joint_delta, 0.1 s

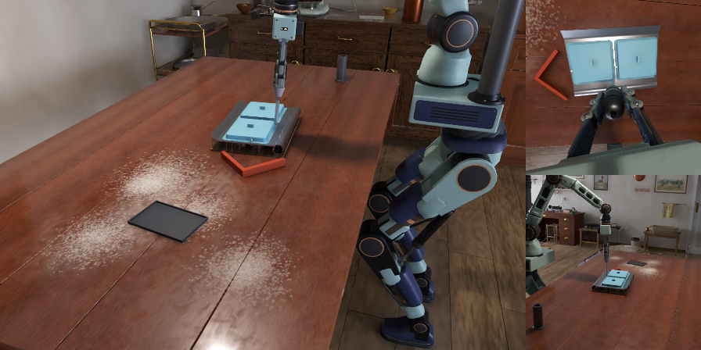R joints -22 20 4 106 -10 52 15, 468 176 191, 9 -8 -99, 29 -95 10, 36. Torso joints 306. Base. Camera 98 1337 554, 30 -82 -49, -94 -34 0

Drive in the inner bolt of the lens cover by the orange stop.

R501500500503500498499490 B500500500
